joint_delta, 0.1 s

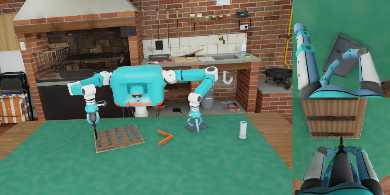R joints 84 47 -61 79 89 -100 70, 548 -219 936, -1 -1 -100, 93 -37 0, 22, tips 0 -17 123, 16 0 123, 0 19 122, -18 0 123. L joints 32 95 -48 121 -95 69 -42, 336 444 789, -1 0 -100, 18 -98 0, 12, tips 0 13 111, 94 0 111, 0 -13 111, -96 0 108. Torso joints 363. Base. Camera 1813 335 1543, -93 -14 -33, -13 99 -7

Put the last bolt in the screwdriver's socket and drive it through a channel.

R501500500500500499500486t501522486i470497480m505471481r528498482 L492498495493492490494501t500500500i503500497m500500500r500500500 B500500500
